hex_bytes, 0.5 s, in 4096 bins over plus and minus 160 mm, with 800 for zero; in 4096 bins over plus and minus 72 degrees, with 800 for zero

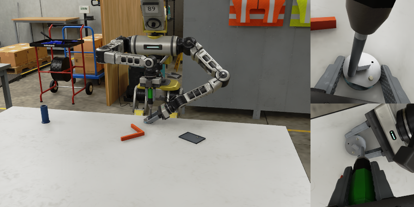R -31 551 1656, -1 100 0, 97 1 -23, 27. L -42 682 1667, -86 50 -4, -4 0 100, 55. Base. Camera 697, 0 33 94, 100 1 0

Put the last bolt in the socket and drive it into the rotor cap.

7F97F46B6800800800FF78067FC8018008008005F9800800800
